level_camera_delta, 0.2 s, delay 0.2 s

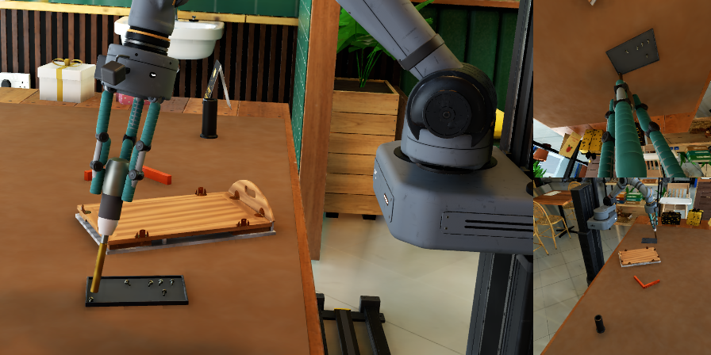R -196 360 1150, -17 97 -19, 87 24 43, 37. Base. Camera 528, 2 28 96, 100 -6 0

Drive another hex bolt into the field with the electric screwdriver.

R528518539473506515483 B500500500
